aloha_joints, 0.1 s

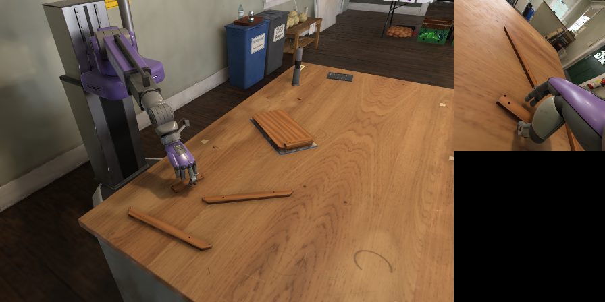R joints 26 80 104 5 -44 -15, 677 -274 32, -2 -5 -100, 97 -26 -1, 42, tips 15 19 122, 24 76 123, 6 76 123, -9 32 78, -18 32 70. Torso joints 595. Base. Camera 1244 -839 698, -47 67 -58, 83 56 -2
[0.447, 1.397, 0.104, 0.094, -0.764, -0.255, 0.45, 0.015, 0.019, 0.122, 0.024, 0.076, 0.123, 0.006, 0.076, 0.123, -0.009, 0.032, 0.078, -0.018, 0.032, 0.070, 0.595, 0.000, 0.000, 0.000]

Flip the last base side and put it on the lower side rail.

[0.448, 1.414, 0.103, 0.095, -0.781, -0.256, 0.45, 0.015, 0.019, 0.122, 0.024, 0.076, 0.123, 0.006, 0.075, 0.123, -0.008, 0.031, 0.077, -0.018, 0.033, 0.070, 0.595, 0.000, 0.000, 0.000]
